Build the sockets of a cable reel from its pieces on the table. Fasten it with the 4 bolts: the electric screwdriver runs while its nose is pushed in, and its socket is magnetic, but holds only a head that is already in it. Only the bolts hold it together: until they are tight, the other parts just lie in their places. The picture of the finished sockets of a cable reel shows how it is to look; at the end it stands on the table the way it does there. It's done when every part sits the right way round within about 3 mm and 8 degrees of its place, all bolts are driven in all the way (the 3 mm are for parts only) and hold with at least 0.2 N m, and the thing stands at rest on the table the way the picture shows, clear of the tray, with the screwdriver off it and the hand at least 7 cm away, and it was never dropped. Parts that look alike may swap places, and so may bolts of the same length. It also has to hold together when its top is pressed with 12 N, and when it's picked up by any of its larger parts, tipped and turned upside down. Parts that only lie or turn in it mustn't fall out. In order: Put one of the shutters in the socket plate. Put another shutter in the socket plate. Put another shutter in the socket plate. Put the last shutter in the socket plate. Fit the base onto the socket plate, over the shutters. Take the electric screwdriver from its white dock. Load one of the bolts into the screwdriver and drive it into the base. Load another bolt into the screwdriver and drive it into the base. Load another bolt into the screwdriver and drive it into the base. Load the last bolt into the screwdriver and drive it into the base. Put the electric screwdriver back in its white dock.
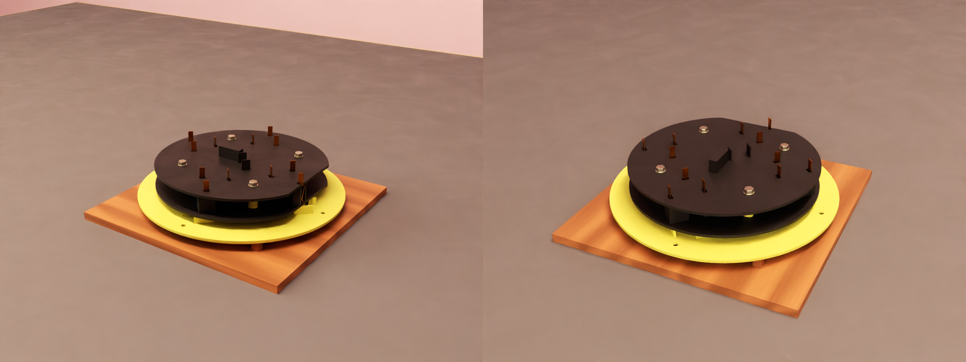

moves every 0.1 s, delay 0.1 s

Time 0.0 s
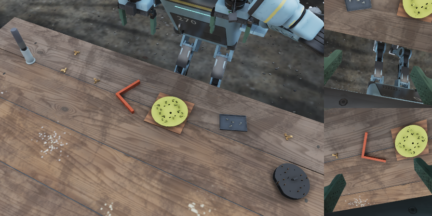C555 R471677463500600500590500456110e418658505 L551679451500600500410500545110e615656423

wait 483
B500502500
B500507500
B500515500
B500522500
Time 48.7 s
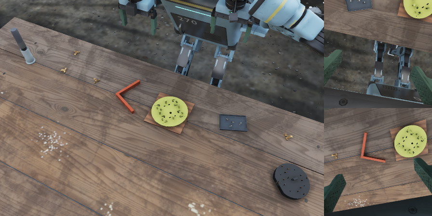C555 R472677462500600500590500456110e419658505 L552679451500600500410500545110e616656423

B500528500
B500531500
B500531500
B500529500
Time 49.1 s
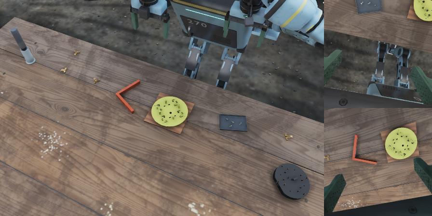C555 R484677456500600500590500456110e429658500 L564679445500600500410500545110e626656418

B500525500
B500520500
B500513500
hold
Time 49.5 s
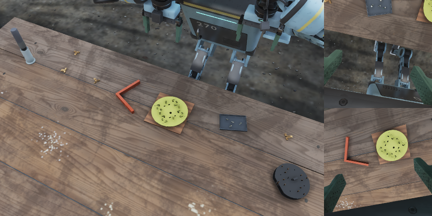C555 R494677452499600500590501456110e439658495 L574679440500600500410500545110e636656413

hold
hold
hold
hold
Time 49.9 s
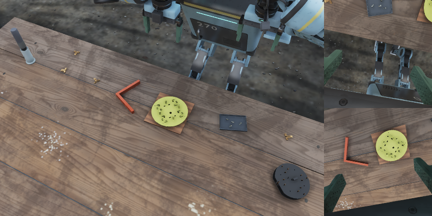C555 R493677452500600500590500456110e440658494 L573679440500600500410500545110e637657412

hold
hold
hold
hold
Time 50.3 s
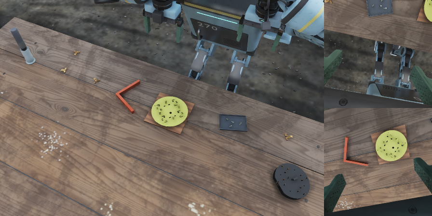C555 R494677452500600500590500456110e440658494 L574679440500600500410500545110e637656412

hold
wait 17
L501501499500501500460
L503505497500502500460e507502501
L507512494500504500460e515504503
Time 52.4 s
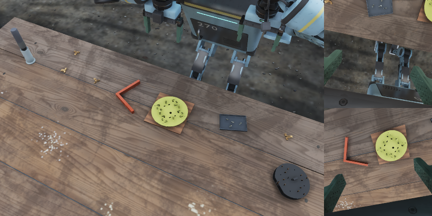C555 R494677452500600500590500456110e440658494 L574679440500600500411500545103e638657412

L512520489500508500460e522510504
L518528484500511500460e531515506
L523535481500514500460
L526540479500516500469
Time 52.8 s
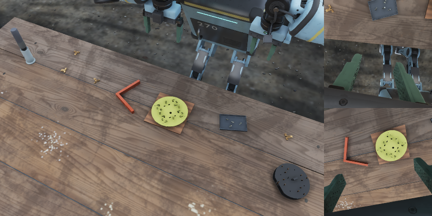C555 R494677452500600500590500456110e440657494 L580689434500600500418500557045e647661414

L526542477500517500500
L526541477500517500500
L526541478499517500500
L526542478499517500500
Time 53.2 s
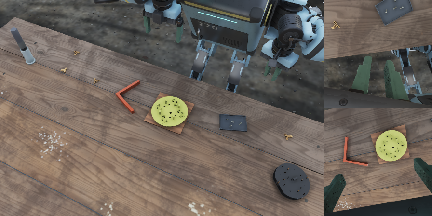C555 R494677452500600500590500456110e440657494 L592708425499600500435499576022e663675419

L526542477500517500500
L526541477500517500500
L525541477499517500500
L525541477499517500500
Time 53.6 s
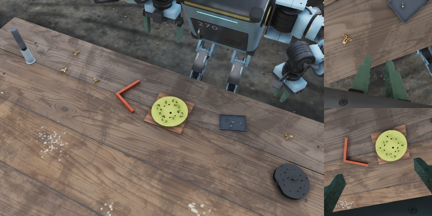C555 R494677452500600500590500456110e440657494 L604726415499600501457499590022e676684430

L526541477499516500500
L526540477499516500500
L525539477500516500500
L522538479500515500500
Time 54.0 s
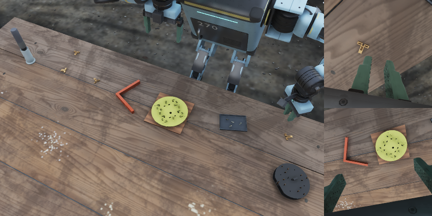C555 R494677452500600500590500456110e440657494 L615744405500600500480500598022e683687439

L518536484499512500500
L513531489499508500500
L506524494499505500500
L502518498
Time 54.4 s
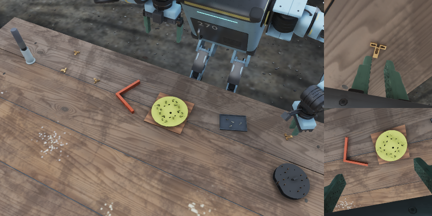C555 R494677452500600500590500456110e440657494 L623759399500600500496500600022e685688441

L501511499
L501506499
L500502500
hold
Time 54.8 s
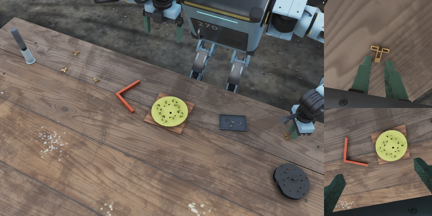C555 R494677452500600500590500456110e440657494 L623764398500600500497500600022e684689441

hold
hold
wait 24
L500502500
L500505500
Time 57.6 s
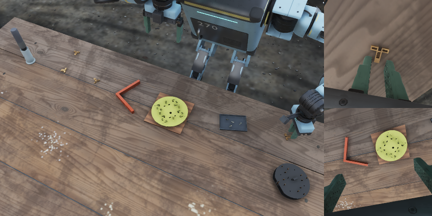C555 R494677452500600500590500456110e440657494 L623764398500600500497500600022e684689441

L500508499
L500509499
L500508500
L500506500
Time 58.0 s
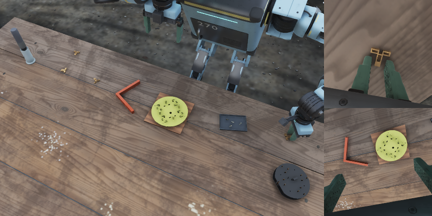C555 R494677452500600500590500456110e440657494 L623767398500600500497500600022e684690440

L499503500
L499501500
hold
L500500500500500501478
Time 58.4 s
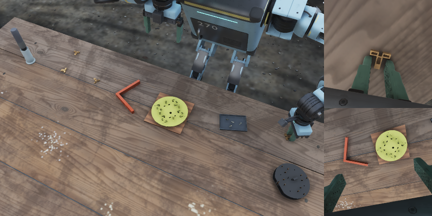C555 R494677452500600500590500456110e440657494 L623768398500600500497500600022e684690440

hold
hold
hold
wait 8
L500498500
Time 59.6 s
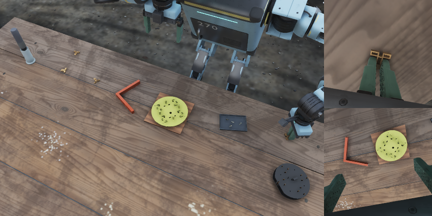C555 R494677452500600500590500456110e440657494 L623768398499600500497500600008e684690440

L500494500
L499489500
L497485501
L490482503501499500500
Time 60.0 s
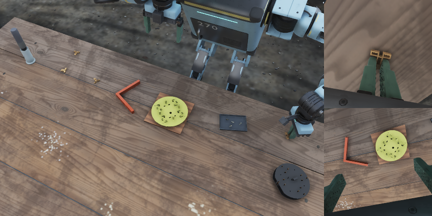C555 R494677452500600500590500456110e440657494 L622765398499600500497500600008e684690440

L481482504501498500500
L469485506501498500500
L459488508501497500500e478505473
L452490510502496500500
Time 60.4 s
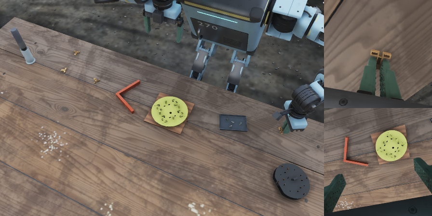C555 R494677452500600500590500456110e440657494 L612758400499600501494499600008e681691436

L449491510502496500500
L449493511502497501500
L449493510501496501500
L448492510501496501500e457503472
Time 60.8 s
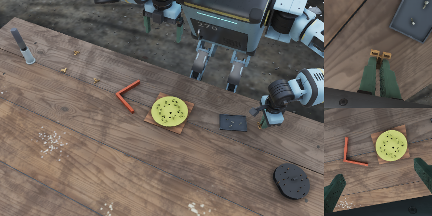C555 R494677452500600500590500456110e440658494 L590754405498600503489496599008e667693422

L447491510501496501500
L447493510502496501500
L448495511502496501500
L449497511501496500500e450501484
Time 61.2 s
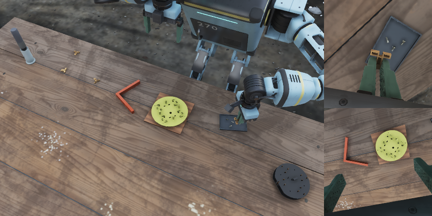C555 R494677452500600500590500456110e440658494 L567751409497600506482494598008e647695410

L449499511501496500500
L448502511501497501500
L447504512501497501500
L447505511502496501500e448504499
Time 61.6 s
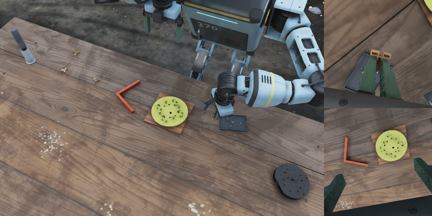C555 R494677452500600500590500456110e440658494 L544751413497600507477492597008e625697404

L448505511502496501500
L449504511501496501500
L449504511501496501500
L449505510501496501500
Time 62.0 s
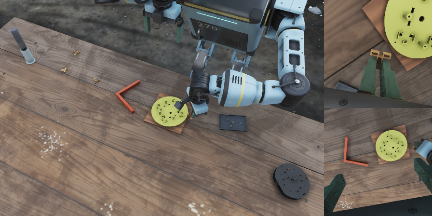C555 R494677452500600500590500456110e440658494 L521753418496599510471490595008e602699405

L451506509501496501500e454500515
L459509508501497501500
L469512506500498501500
L481515503500499500500
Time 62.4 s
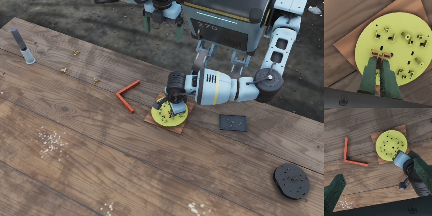C555 R494677452500600500590500456110e440658494 L501756422495599512466488593008e582700411

L490514501500499500500
L497511500
L500506500
L500502500
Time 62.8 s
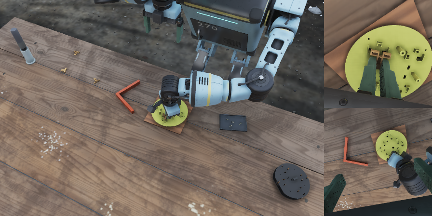C555 R494677452500600500590500456110e440658494 L497761422495599511465488593008e576703414

L500501500
hold
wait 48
L500501500
L500503501
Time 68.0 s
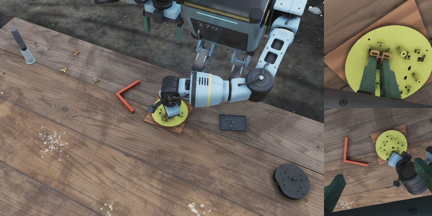C555 R494677452500600500590500456110e440658494 L497762422495599511465488593008e576703414

L500504501
L500503500
L500502499
L501501499
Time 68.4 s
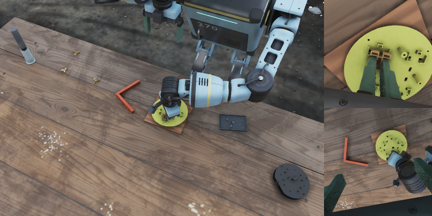C555 R494677452500600500590500456110e440658494 L497763422495599511465488593008e576704415

L501500499
L501500498499500500500
L500500498497500499500
L500501499494500498500
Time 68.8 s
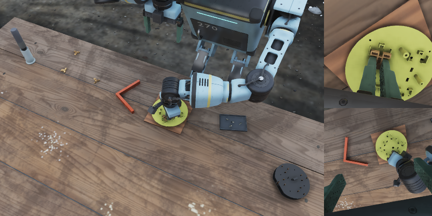C555 R494677452500600500590500456110e440658494 L497763422495599511465488593008e577704414

L500501499492500498500
L500501499493500498500
L501501500496500498500
L501502500
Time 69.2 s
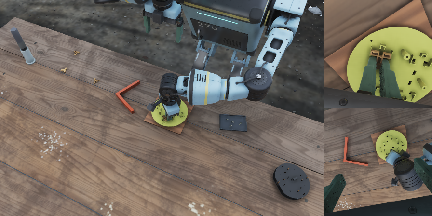C555 R494677452500600500590500456110e440658494 L497764422498600501465498594008e575702415

L501502500
L501502501
hold
L500500500500500500514
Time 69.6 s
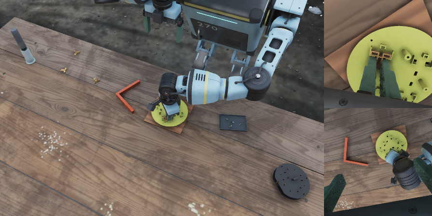C555 R494677452500600500590500456110e440658494 L498764422499600500465500594008e574703415

L500500500500500500509
hold
hold
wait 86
R497502501500501500460 L500499500
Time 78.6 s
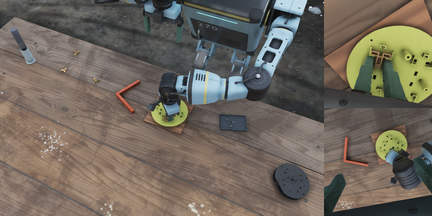C555 R494677452500600500590500456110e440658494 L498764422499600500465500594017e574703415

R493505503500502500460e494500508 L501496500
R484510506500504500460e488498519 L501491500
R474516510500507500460e482497531 L500486500
R466521514500510500470e478497540 L501482500501501502505
